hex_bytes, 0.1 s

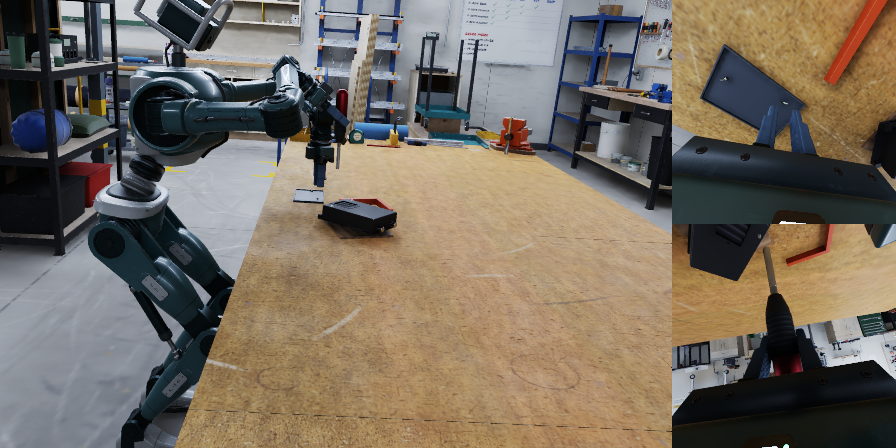R 34 226 1690, 77 62 15, -19 0 98, 33. L -26 451 1876, 0 100 -3, 42 -3 -91, 19. Base. Camera 511, 2 30 95, 100 -6 0

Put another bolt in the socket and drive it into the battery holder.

800800800800800800FFF7F581380D8077F160BD92800800800
